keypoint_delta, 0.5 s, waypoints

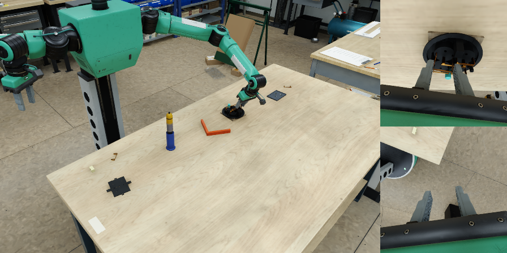R -578 552 897, -10 99 2, -24 -1 -97, 42. L 291 891 1437, -28 89 35, -84 -5 -54, 35. Base. Camera 960, 0 59 81, 100 0 0

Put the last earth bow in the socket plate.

R500500500 L499501499509502506493501495 B500500500
